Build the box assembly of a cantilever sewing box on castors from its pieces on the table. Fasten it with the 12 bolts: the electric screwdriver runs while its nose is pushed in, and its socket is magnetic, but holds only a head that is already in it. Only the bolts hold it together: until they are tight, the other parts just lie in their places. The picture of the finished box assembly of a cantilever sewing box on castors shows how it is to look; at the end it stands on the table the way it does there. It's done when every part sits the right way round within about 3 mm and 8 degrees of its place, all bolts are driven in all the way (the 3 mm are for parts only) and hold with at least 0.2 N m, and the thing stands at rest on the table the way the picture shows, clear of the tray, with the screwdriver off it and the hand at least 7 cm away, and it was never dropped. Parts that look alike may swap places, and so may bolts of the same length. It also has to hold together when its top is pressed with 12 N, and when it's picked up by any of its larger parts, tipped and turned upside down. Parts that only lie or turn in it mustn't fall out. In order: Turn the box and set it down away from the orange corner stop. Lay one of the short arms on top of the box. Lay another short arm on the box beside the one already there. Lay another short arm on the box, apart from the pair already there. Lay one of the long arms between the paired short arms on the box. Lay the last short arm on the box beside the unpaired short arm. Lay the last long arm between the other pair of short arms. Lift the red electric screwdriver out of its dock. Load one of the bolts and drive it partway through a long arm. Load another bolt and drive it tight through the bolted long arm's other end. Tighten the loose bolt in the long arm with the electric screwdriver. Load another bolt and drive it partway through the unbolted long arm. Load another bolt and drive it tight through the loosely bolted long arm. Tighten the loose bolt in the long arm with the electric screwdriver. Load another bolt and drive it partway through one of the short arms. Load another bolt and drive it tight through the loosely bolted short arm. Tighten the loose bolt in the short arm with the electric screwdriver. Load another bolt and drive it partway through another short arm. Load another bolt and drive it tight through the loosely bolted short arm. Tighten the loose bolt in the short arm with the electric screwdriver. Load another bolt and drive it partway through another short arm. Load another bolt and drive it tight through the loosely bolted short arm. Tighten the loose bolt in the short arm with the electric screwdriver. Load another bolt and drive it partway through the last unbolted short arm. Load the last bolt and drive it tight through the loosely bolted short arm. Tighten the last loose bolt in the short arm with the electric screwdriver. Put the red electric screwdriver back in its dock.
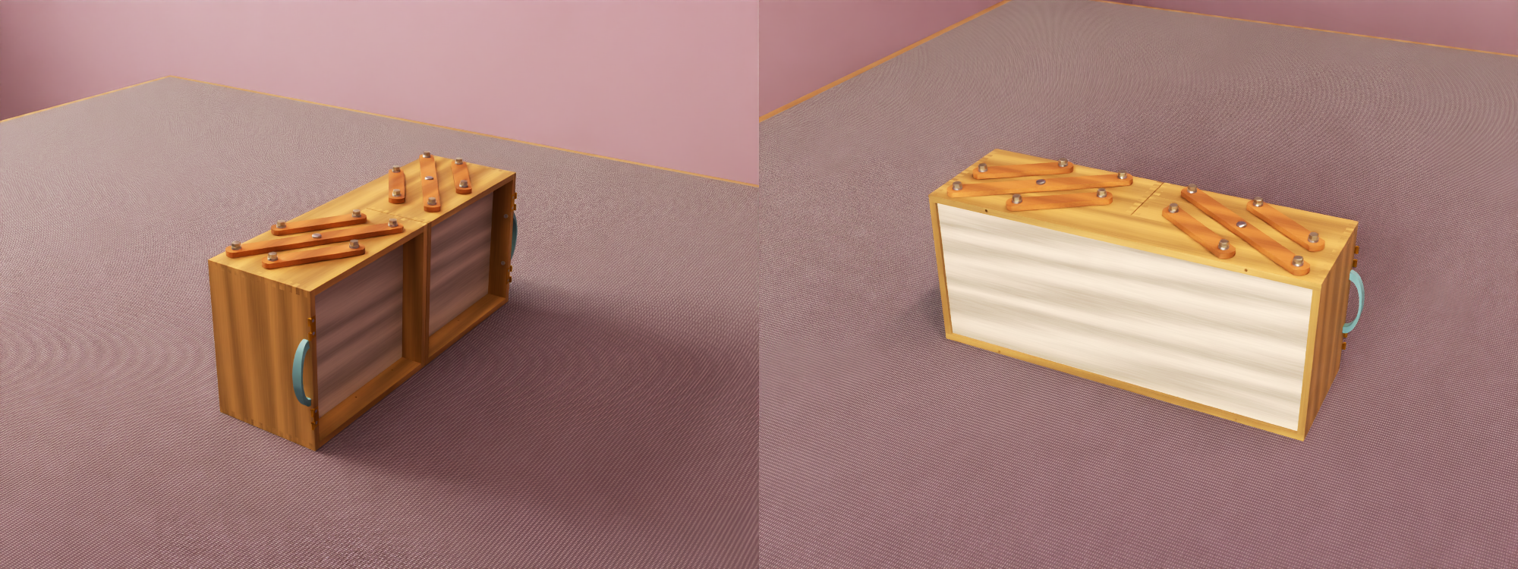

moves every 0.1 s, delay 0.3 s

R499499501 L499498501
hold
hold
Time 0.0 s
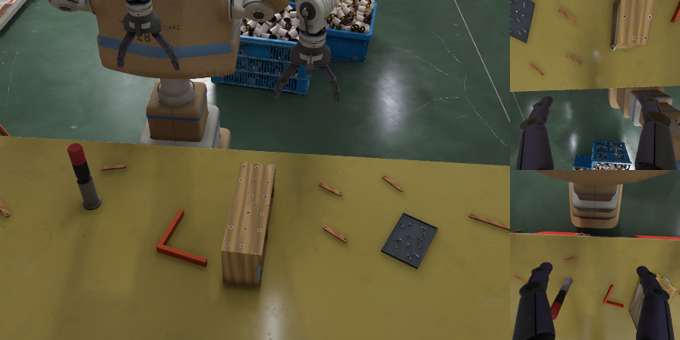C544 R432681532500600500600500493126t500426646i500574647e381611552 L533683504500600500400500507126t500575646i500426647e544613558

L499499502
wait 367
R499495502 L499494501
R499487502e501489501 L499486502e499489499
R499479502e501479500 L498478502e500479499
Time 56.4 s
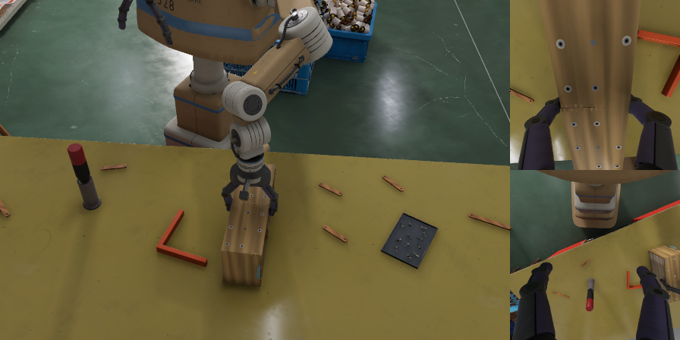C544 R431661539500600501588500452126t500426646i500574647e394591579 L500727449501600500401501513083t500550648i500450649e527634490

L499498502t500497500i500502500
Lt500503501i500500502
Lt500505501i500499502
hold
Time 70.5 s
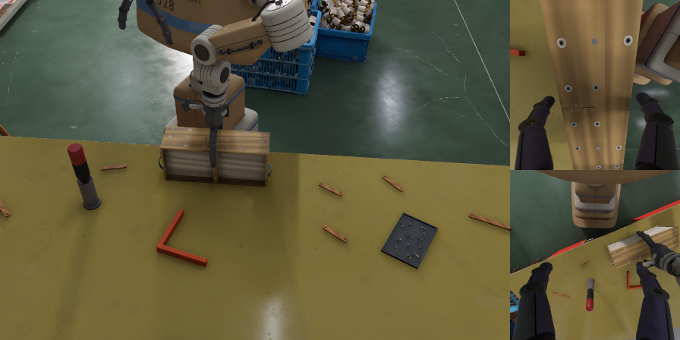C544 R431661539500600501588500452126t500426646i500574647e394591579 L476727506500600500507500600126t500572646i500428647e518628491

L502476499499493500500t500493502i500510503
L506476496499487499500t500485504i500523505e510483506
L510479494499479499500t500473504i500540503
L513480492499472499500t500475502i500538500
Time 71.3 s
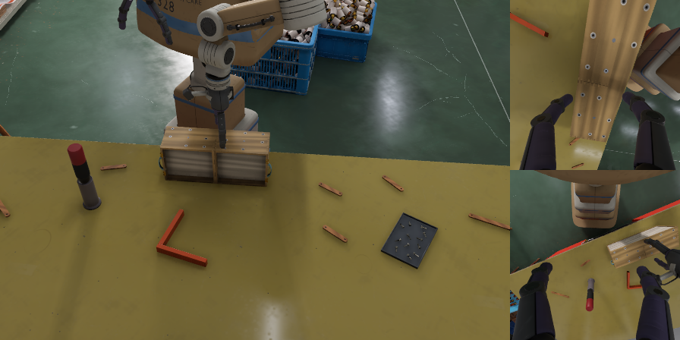C544 R431661539500600501588500452126t500426646i500574647e395592579 L480712503500600498477502597067t500547650i500463651e526618494

L520487487497464499500t500514498
L520488487497464499500t500499499i500499499e517492507
L520489486497464499500t500485499i500521497e515491508
L520490486496464500500t500478498i500534493
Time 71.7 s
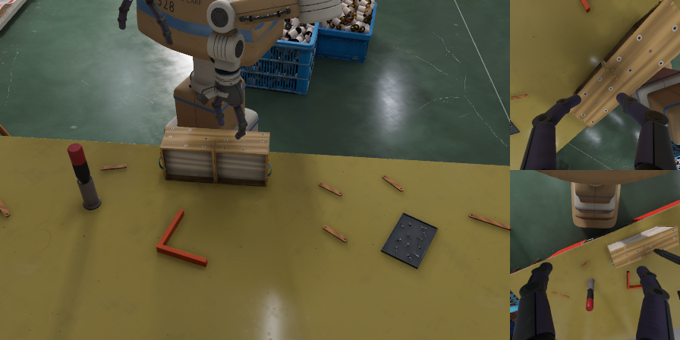C544 R431661539500600501588500452126t500426646i500574647e395592579 L487706498503600497431504572068t500547647i500462648e534615496

L521492486496464500500t500469493i500542482
L521495485496463500500t500481496i500524487
L520496485496463500500t500484494i500516483e512500503
L521497486496463500500t500494497i500503491
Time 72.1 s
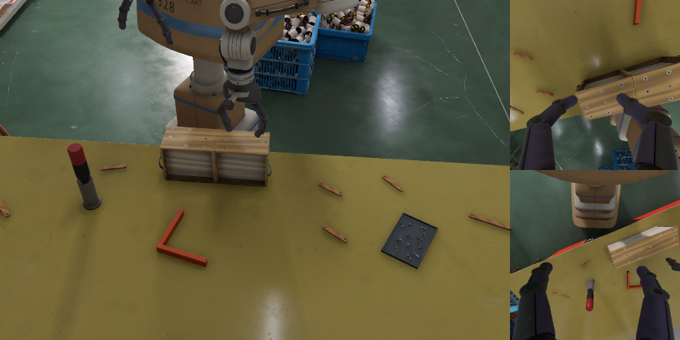C544 R431661539500600501588500452126t500426646i500574647e395592579 L496702492505600495404506527049t500537645i500471645e542612500

L521497486495464501500t500501495i500492497e512501504
L521499485495463501500t500508493i500481504
L520501485495464501500t500511493i500479505
L520504486495464501500t500496494i500497503
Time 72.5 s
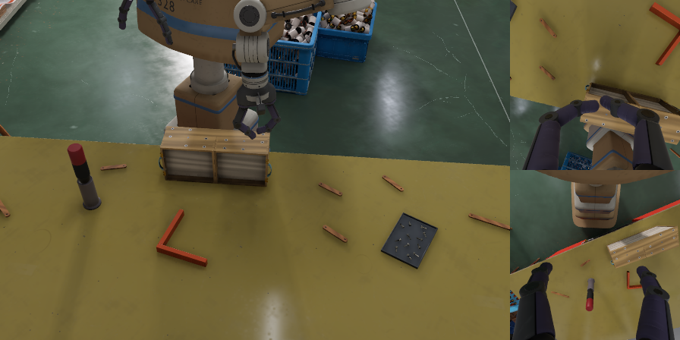C544 R431661539500600501588500452126t500426646i500574647e394591579 L505701485508599493404506474000t500514639i500499626e548613501

L520505486494464501500t500503498i500493501
L520506486494463501500
L520508486494463502500t500506500i500494500e508508501
L520509487494464502500
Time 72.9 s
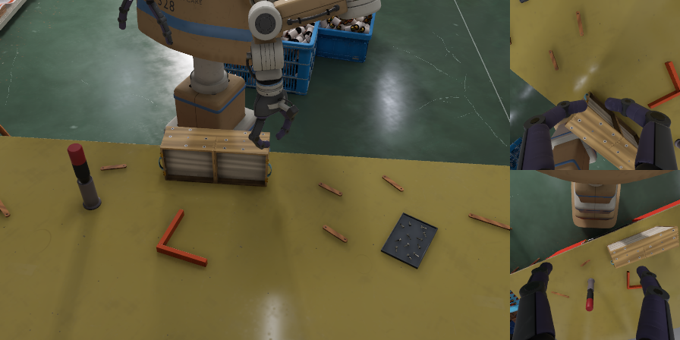C544 R431661539500600501588500452126t500426646i500574647e394591579 L514702479510599491430501429024t500522631i500481630e554616503

L520509487494464502500t500501499
L520511488493464502500
L519512489493464502500
L518512490493465503500
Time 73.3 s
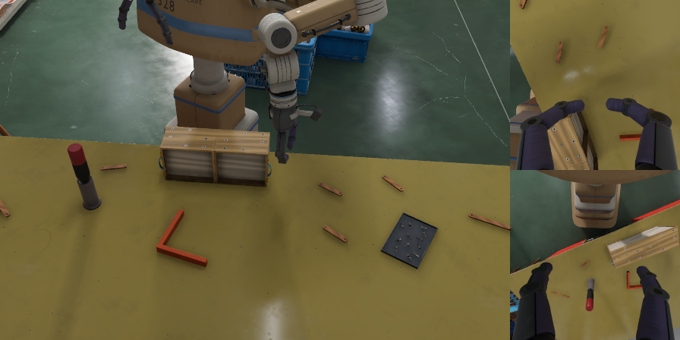C544 R431661539500600501588500452126t500426646i500574647e394591579 L523705473512599490476493403029t500524631i500478630e558620503

L518513489493464503500
L517514489493465503500e503508500
L516514489492464503500
L515514489492464504500
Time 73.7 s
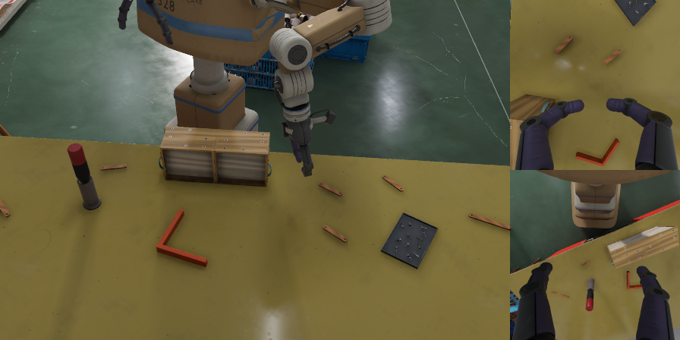C544 R431661539500600501588500452126t500426646i500574647e394591579 L532711467515598488528484405029t500524630i500477630e562625504

L516515489492464504500
L516516490492465504500
L517516491491465504500
L516516491491465504500
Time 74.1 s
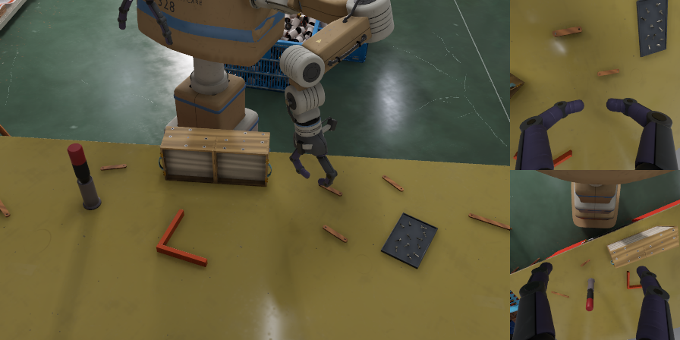C544 R431661539500600501588500452126t500426646i500574647e394592579 L539718462517598486573478435029t500524630i500477630e563629504

L515517492491465505500e502516499
L514518491491465505500
L514519491491465505500
L513519491490465505500e499517498
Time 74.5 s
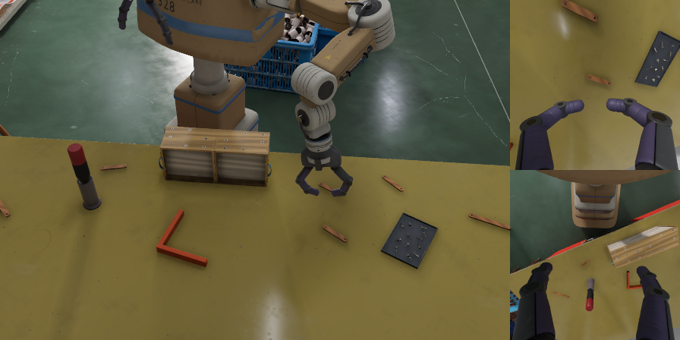C544 R431661539500600501588500452126t500426646i500574647e394592579 L546726458519597484596478481029t500524630i500477630e564634504

Re502500498 L512519491490465505500
L512520492491467505500e497516497
Re501498497 L509520493491471505500
L508523496493477504500e495516497
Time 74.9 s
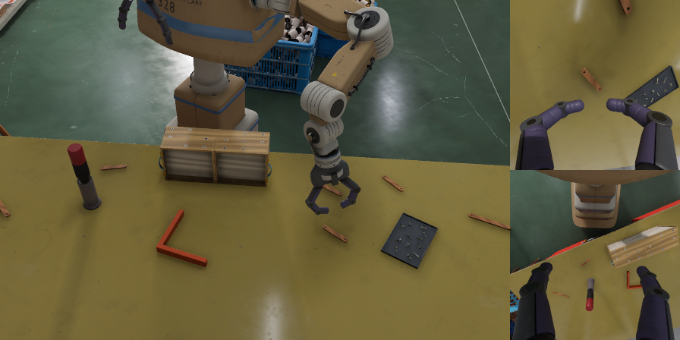C544 R431661538500600501588500452126t500426646i500574647e395592579 L552734453521596482593486534029t500524630i500477630e565641503

L504518497495484503500
L503516500497491502500
L500509500
L499505502
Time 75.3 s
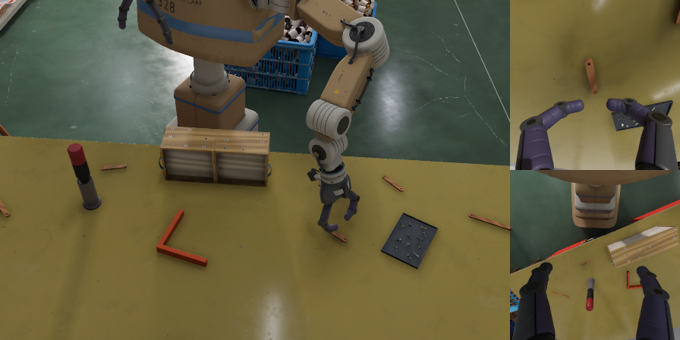C544 R431661538500600500588500452126t500426646i500574647e394592579 L556744449523595480571497571030t500524630i500477630e563646502

hold
hold
L500498501
hold
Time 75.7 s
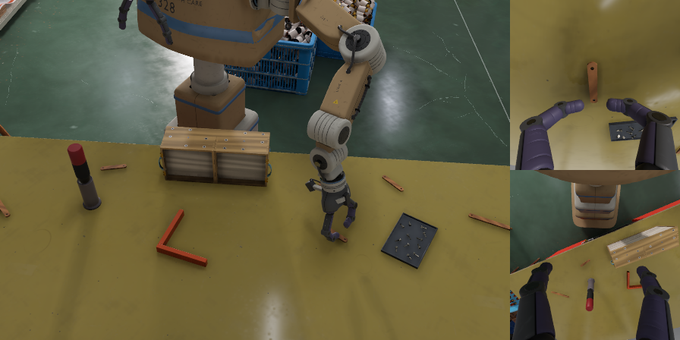C544 R431661539500600501588500452126t500426646i500574647e395592579 L557749449523595480565500576030t500524630i500477630e562649501

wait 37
Lt500498500i500501500
L500500501t500499500
L501501500
L501502500500501500500t500496499i500506498
L500504500t500492497i500511495
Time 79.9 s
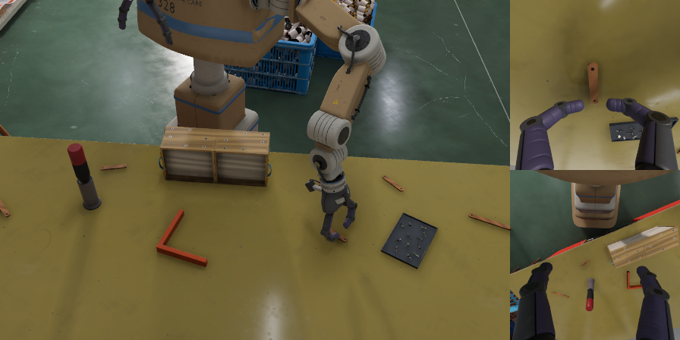C544 R431661539500600501588500452126t500426646i500574647e395592579 L557750449523595480565500576028t500523630i500478630e562649501

L500505500500501500500t500488494i500518490
L500505500t500488494i500518490
L500504501t500504503i500494505
L500504501
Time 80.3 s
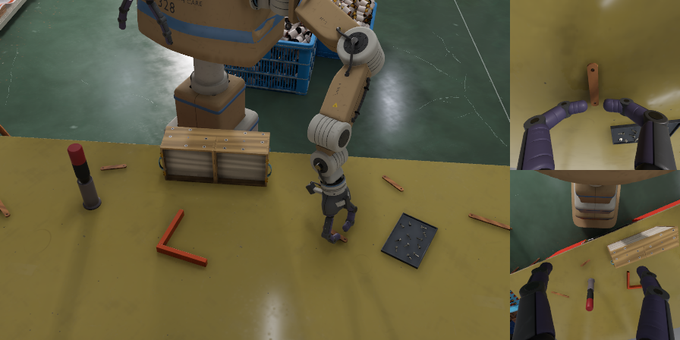C544 R431661539500600501588500452126t500426646i500574647e395592579 L557752448523595480566500575016t500517628i500485627e561650501

Li500486508
L500500502
Lt500502501
Li500498501
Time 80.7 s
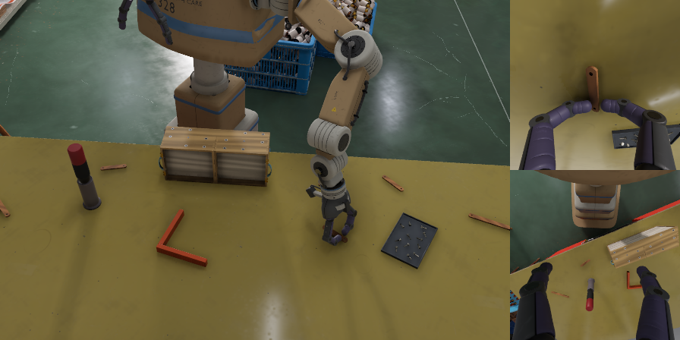C544 R431661539500600501588500452126t500426646i500574647e395592579 L558754448523595480566500575015t500517629i500485629e560652500

Lt500502501i500498501
hold
Lt500502502i500497502
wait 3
Lt500499500i500501500
Lt500497499i500505498
L500499501t500495498i500508497
Lt500495498i500508497
Lt500496499i500506498
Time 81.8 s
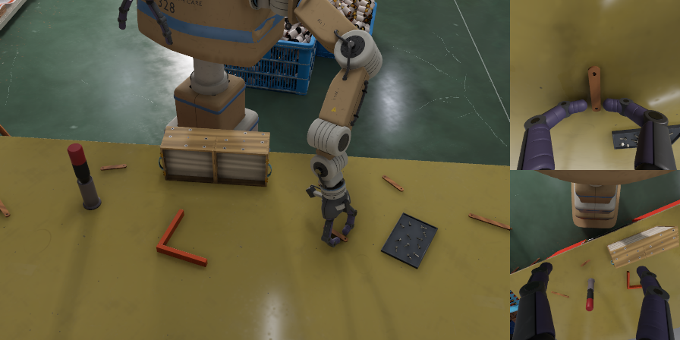C544 R431661539500600501588500452126t500426646i500574647e395592579 L558754448523595480566500575020t500519630i500482630e560652500

Lt500497499i500504499
Lt500499501i500501501
Lt500498500
L500499502i500502500
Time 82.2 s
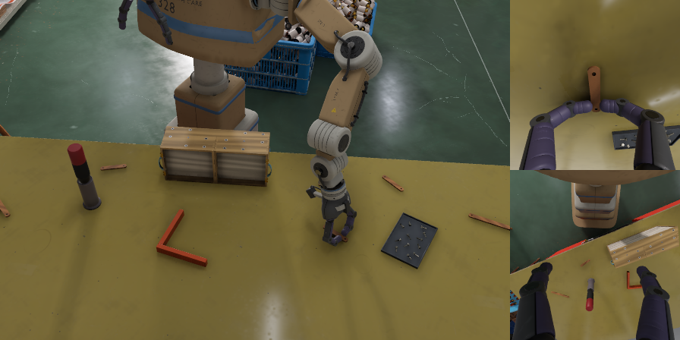C544 R431661538500600501588500452126t500426646i500574647e395592579 L558755448523595480566500575008t500514628i500489628e559652500

Lt500497500
hold
hold
Li500503499
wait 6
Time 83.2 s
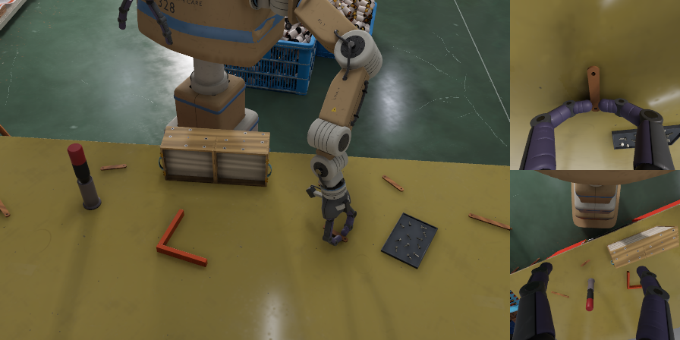C544 R431661539500600501588500452126t500426646i500574647e395592579 L558754448523595480566500575007t500513629i500489629e560652500

Le506521508
hold
Li500504499
L502500502500500499500
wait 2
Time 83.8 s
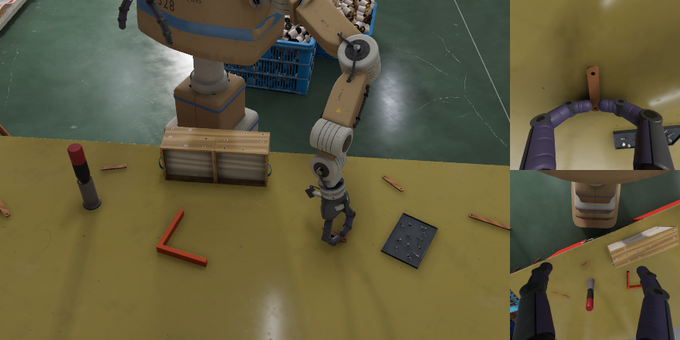C544 R431661539500600501588500452126t500426646i500574647e394591579 L557754448522595480566500575007t500512629i500488629e561656502

hold
Li500505498
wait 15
Rt500501500i500499500
R499499501499499499500t500504501i500495502 L501498502
R498500501499498498500t500508503i500487504e496500502 L501495503
R496501500498497497500t500518505i500472506 L500491503
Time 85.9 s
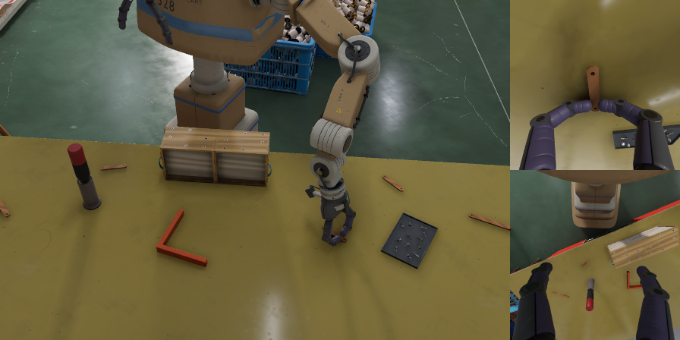C544 R431661539500600501588500452126t500426646i500574647e394591579 L557754448523595480566500575007t500512629i500488629e561657502

R495502500497495496500t500525505i500461504e485501503 L498487503500501500500t500497499i500505498
R493502499496493494500t500527502i500459500e479500505 L494483504501503501500t500496498i500506497
R492504498495492493500t500522500i500466496 L490482505503506503500i500507497
R492504498495492493500t500514497i500481494e475503505 L485482507505509505500t500495497
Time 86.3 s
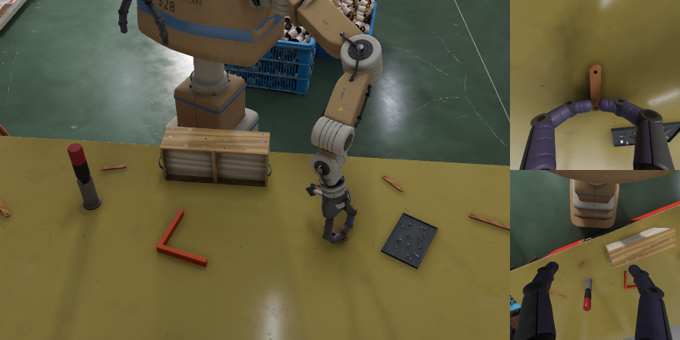C544 R431662538503600499589497455102t500438650i500556652e392592580 L558752449523595480566500575007t500513630i500489629e562656503

R493504497495492493500t500486495i500528496 L480484508506512506500
R493504497494492493500t500482495 L477486510507514507500t500494497
R492504497494492493500t500489496i500527498 L475487510507515508500
R492503497494492494500t500499498 L474486510506515508500i500508496
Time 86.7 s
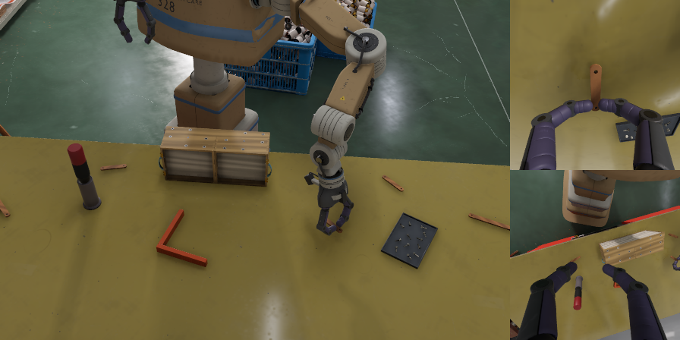C544 R428664536513599493593486466038t500464650i500518648e381592582 L552746450516597482574500568006t500513630i500489629e565653504

R492503497494492494500t500506500i500500499 L473485511506515509500
R492503498493492494500t500506500i500496500 L473485512506515509500
R492504497493492494500 L473484511505516509500
R493504497493492494500t500512499i500482499 L474485512505516509500
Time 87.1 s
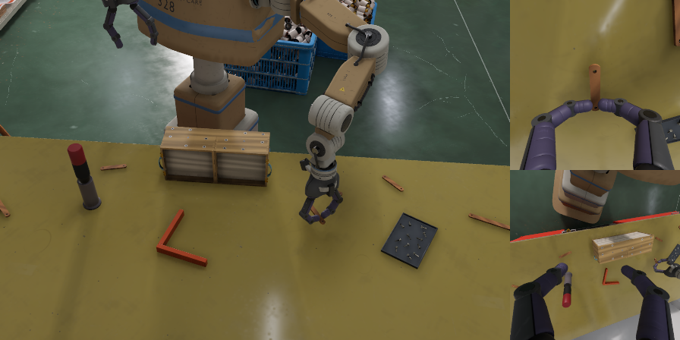C544 R425666534523596487594475479082t500450646i500549647e371596583 L542741454502599489586504550006t500512630i500489630e565651504

R493504497493492494500t500519498i500472496 L474486513504515510500
R493503496492492494500t500526494i500462491 L473486513503515510500
R493503497492492494500t500524491i500465488 L475486513503515510500
R493503497492493495500t500513493i500481493 L474486512503516511500
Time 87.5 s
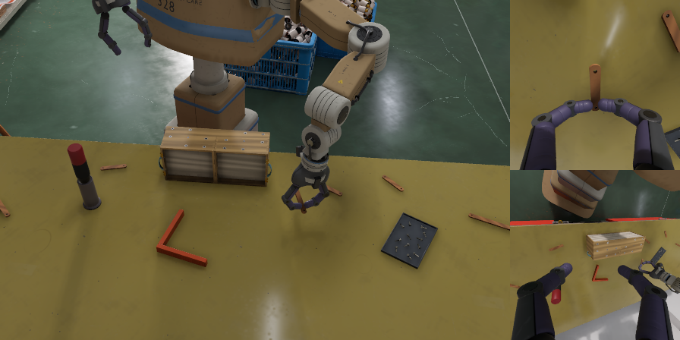C544 R423667532533592482593465493063t500460646i500539647e361601585 L530735458487599497594513530006t500512630i500489629e565649504

R492503497492493495500t500509493i500488488 L474487511502515511500e496496497
R492504497492493495500t500501497i500499492 L474487511501515512500
R493504496492493495500t500496496i500511495e484514507 L474486511501515512500i500507497
R494504496492493495500t500490496i500520499 L474486511501514512500
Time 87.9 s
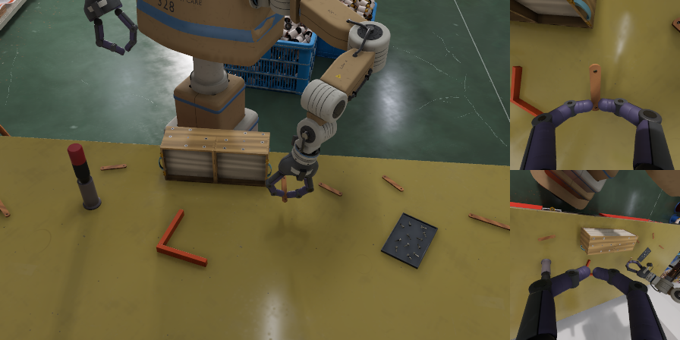C544 R420669529543587476590458507002t500486637i500503636e353606588 L519730463473596505596526510006t500512630i500490629e565648503

R493504496491493495500t500490496i500520501 L474487512500514512500t500495496
R492505497491493495500t500493498i500513501 L475486512499514512500
R492504497491494495500 L474485512499514513500i500507496
R493504497491494495500t500499500 L475486511498513513500
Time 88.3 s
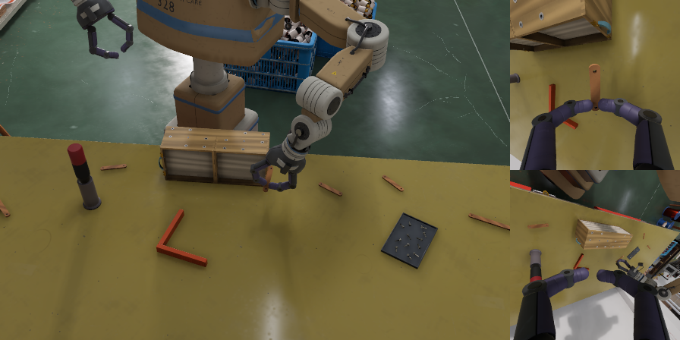C544 R418671527552581471585453521016t500481632i500514630e346612591 L508725467459590513590542490006t500512630i500489630e564647503

R493504497490494495500 L475487511498513514500
R493504497490494495500t500500499 L474486512497513514500
R493504497490494496500 L474485512497512514500
R492504497490495496500 L474485512497512514500
